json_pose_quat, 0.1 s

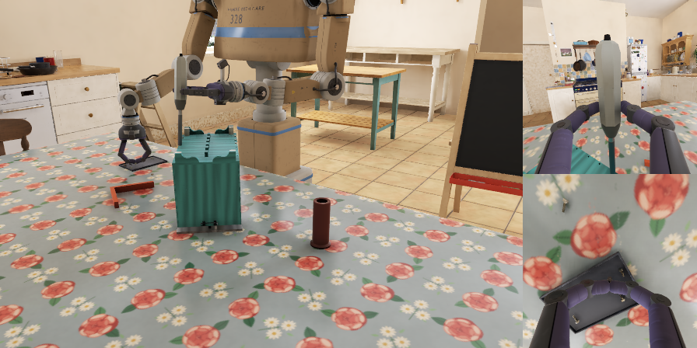R 419 -286 15, 0 0 -100, 79 -61 0, 0, tips 0 -7 130, 0 6 130. L 528 131 326, 97 -23 11, -23 -97 -3, 23, tips 0 21 145, 0 -19 146. Base. Camera 1268 1015 494, -72 -61 -33, -64 77 -1
{"right": {"position": [0.419, -0.286, 0.015], "rotation": [0.001, 0.896, 0.443, 0.001], "gripper": 0.000, "thumb": [0.000, -0.007, 0.130], "index": [0.000, 0.006, 0.130]}, "left": {"position": [0.528, 0.131, 0.326], "rotation": [0.074, 0.661, -0.087, 0.742], "gripper": 0.023, "thumb": [0.000, 0.021, 0.145], "index": [0.000, -0.019, 0.146]}, "base": [0.000, 0.000, 0.000]}

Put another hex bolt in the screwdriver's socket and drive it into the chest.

{"right": {"thumb": [0.000, -0.004, 0.127], "index": [0.000, -0.001, 0.127]}, "left": {"position": [0.533, 0.131, 0.327], "rotation": [0.077, 0.677, -0.084, 0.727], "gripper": 0.008, "thumb": [0.000, -0.006, 0.133], "index": [0.000, 0.019, 0.125]}}
